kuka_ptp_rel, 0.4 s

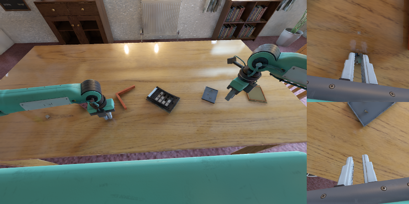R joints 93 77 -95 122 -90 88 13, 455 -388 133, 0 0 -100, 53 -85 0, 18. L joints 78 54 -98 125 -106 80 -97, 442 221 17, 0 0 -100, 17 -99 0, 14. Torso joints 552. Base. Head -3 54. Camera 127 -5 573, 58 -3 -81, -5 -100 0

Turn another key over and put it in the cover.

L: PTP_REL {A1 2.40, A2 -0.85, A3 1.95, A4 0.63, A5 3.41, A6 2.53, A7 -0.30}
L: GRIP(9.8)
